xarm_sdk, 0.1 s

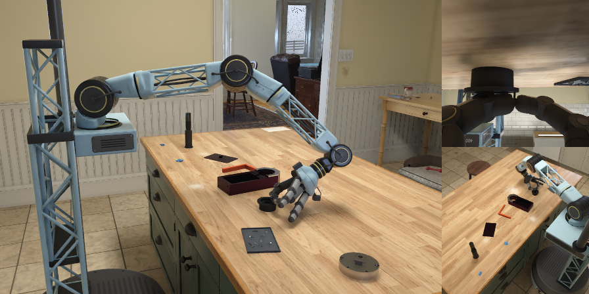R 604 -334 801, -85 7 -53, -12 -99 6, 0, tips 0 -13 158, 30 117 164, 0 9 160, -30 112 166. Camera -14 -1526 1362, 32 91 -26, 94 -33 0
arm.set_servo_cartesian([603.8, -333.6, 801.3, 173.4, 58.0, -12.8])
arm.set_gripper_position(0)
arm.move_thumb(0.0, -13.0, 158.2)
arm.move_index(30.3, 117.1, 163.6)
arm.move_middle(0.0, 9.3, 160.3)
arm.move_ring(-30.3, 112.5, 165.8)

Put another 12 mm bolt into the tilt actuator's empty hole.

arm.set_servo_cartesian([605.3, -333.8, 801.2, 173.4, 58.0, -12.8])
arm.move_thumb(0.0, -11.8, 157.3)
arm.move_index(30.3, 118.2, 162.5)
arm.move_middle(0.0, 7.2, 159.2)
arm.move_ring(-30.3, 112.5, 165.7)
